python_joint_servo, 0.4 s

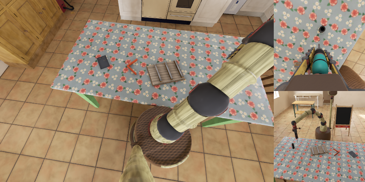R joints 67 27 16 67 0 71 27, 298 -630 1036, -2 2 -100, -100 7 2, 34. Torso joints 155. Base. Camera 31 164 1623, 38 -12 -91, -31 -95 0
arm.servo_j([1.165, 0.469, 0.284, 1.169, -0.003, 1.247, 0.480])
arm.gripper.move(0.034)
torso.move(0.155)
base.move(0.000, 0.000, 0.000)

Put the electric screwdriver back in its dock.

arm.servo_j([1.228, 0.628, 0.216, 0.989, -0.011, 1.327, 0.443])
arm.gripper.move(0.000)
